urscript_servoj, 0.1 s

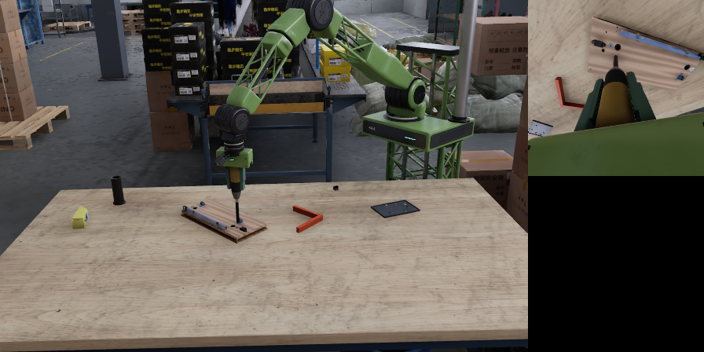R joints -4 53 83 -1 44 149, 987 55 153, -1 -2 -100, 58 -81 1, 34. Torso joints 698. Base. Camera 1905 1435 845, -56 -74 -37, -79 61 -3
servoj([-0.0621, 0.9272, 1.4502, -0.0145, 0.7688, 2.6002])
rq_move(171)
set_torso([0.698])
set_base([0.000, 0.000, 0.0000])

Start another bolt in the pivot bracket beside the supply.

servoj([-0.0599, 0.9281, 1.4495, -0.0089, 0.7715, 2.5943])
rq_move(196)
set_base([0.000, 0.000, 0.0001])
